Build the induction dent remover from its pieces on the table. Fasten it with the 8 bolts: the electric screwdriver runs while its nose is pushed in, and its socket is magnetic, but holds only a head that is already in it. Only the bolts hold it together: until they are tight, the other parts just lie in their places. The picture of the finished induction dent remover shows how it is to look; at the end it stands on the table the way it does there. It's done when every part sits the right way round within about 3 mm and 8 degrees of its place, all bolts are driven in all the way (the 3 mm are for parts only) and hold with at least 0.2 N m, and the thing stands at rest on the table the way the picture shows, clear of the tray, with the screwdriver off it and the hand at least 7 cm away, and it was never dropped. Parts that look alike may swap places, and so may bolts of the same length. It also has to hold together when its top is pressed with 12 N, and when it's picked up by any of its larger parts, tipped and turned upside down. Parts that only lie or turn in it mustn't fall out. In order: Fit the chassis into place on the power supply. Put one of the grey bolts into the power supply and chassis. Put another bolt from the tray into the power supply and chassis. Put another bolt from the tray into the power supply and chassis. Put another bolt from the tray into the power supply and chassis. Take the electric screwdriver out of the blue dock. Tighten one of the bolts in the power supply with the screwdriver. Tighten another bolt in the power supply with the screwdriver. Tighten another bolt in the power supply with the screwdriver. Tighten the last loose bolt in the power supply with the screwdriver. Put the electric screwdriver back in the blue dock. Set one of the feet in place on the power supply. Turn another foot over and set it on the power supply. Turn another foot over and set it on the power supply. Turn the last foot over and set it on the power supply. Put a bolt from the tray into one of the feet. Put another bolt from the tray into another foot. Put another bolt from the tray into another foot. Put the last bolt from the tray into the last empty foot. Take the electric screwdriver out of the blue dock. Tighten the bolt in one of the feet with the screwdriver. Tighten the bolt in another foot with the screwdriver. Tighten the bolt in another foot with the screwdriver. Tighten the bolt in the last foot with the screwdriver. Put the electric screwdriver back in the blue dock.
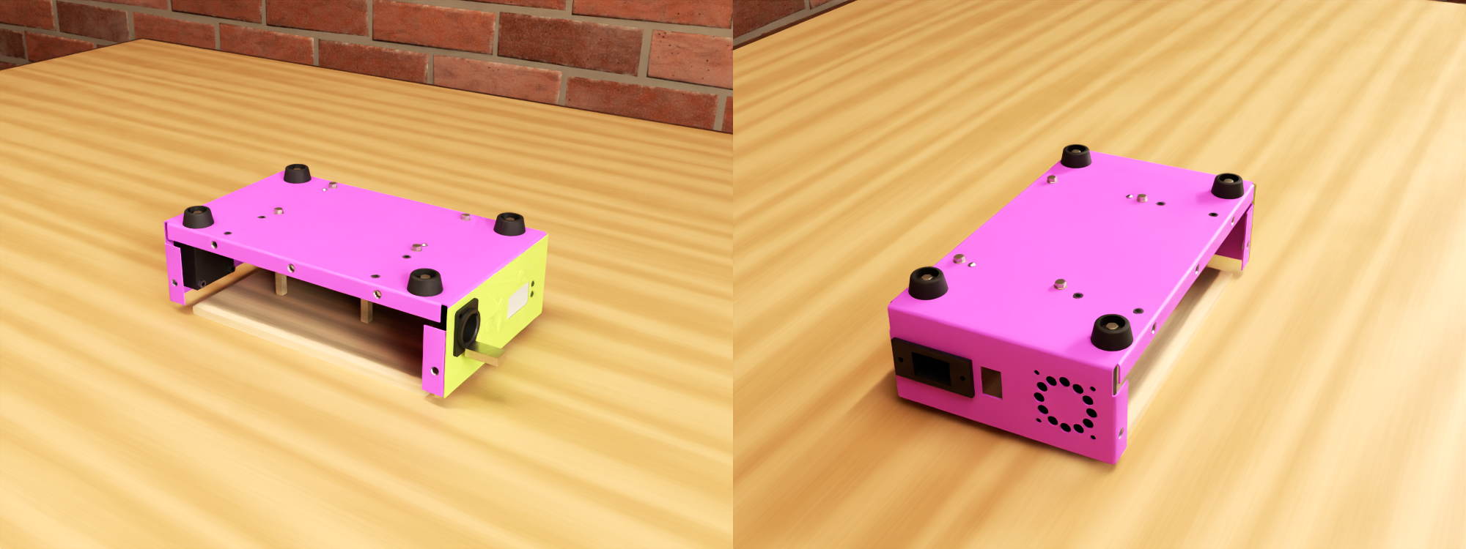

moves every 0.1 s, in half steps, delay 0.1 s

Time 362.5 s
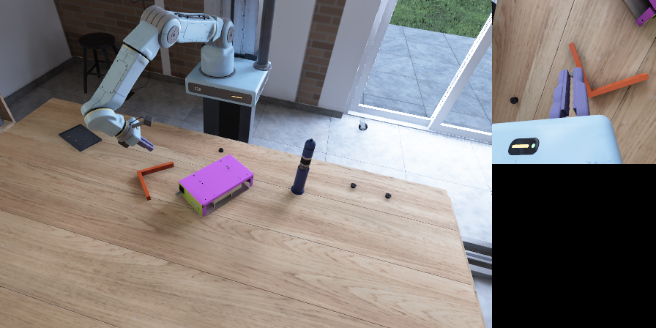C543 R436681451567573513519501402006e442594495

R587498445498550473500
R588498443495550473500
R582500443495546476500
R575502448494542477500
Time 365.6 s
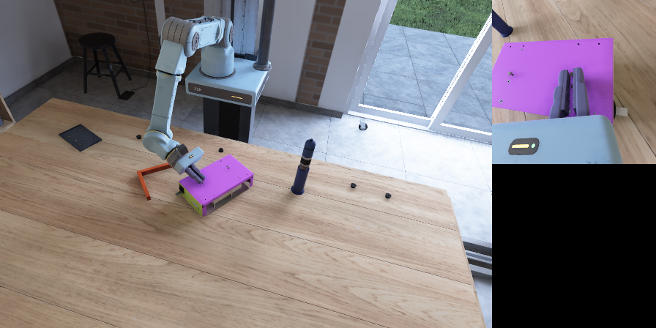C543 R477688424576538447443500418006e456598489

R500500500
hold
hold
hold
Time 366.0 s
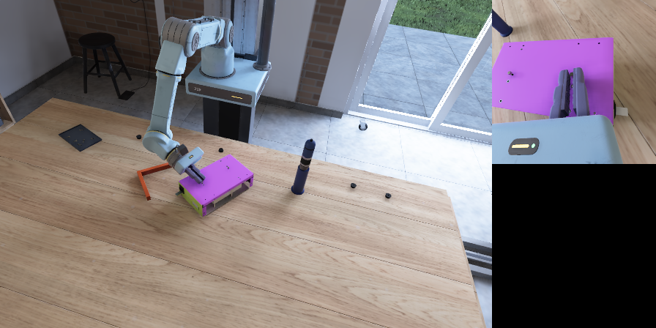C543 R477688424576538447443500418006e456598489

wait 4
R500504500
hold
R501506499
R501504499
R500506500
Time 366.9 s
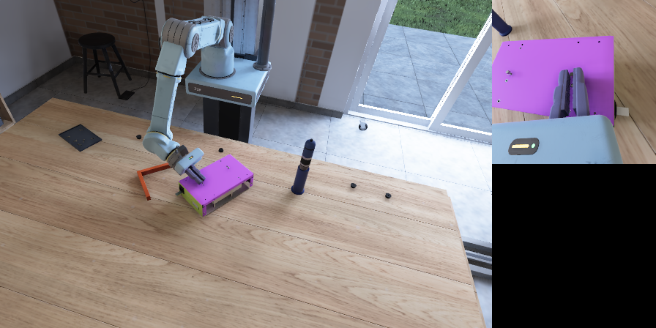C543 R477689424576538447443500418006e456598489

hold
hold
hold
hold
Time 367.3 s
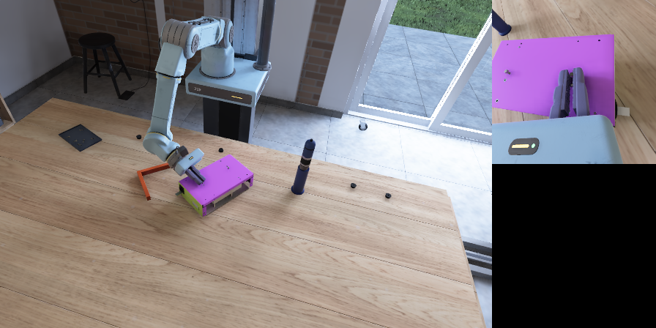C543 R477689424576538447443500418006e456599489

hold
R500500500500500500514
R500500500500500500505
hold
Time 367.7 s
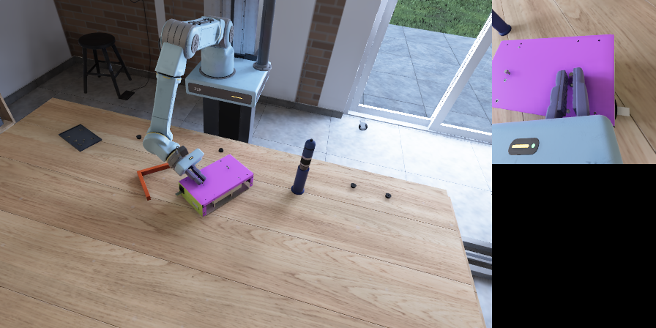C543 R477689424576538447443500418012e456599489

hold
hold
R499498499
R499492499
